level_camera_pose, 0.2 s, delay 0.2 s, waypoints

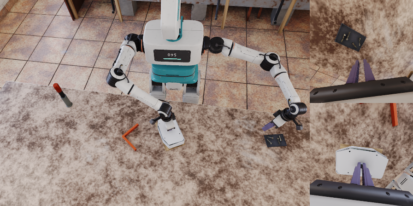R -8 1332 665, 7 99 9, -30 -6 95, 7. L 564 1337 648, -30 95 8, -75 -18 -63, 17. Base. Camera 2176, -6 84 54, 100 7 0
R498833416507599509470494595007 L641834412470595508425482437017 B500500500

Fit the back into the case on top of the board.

R498834416509599508469495595001 L641834412470595508425481437017
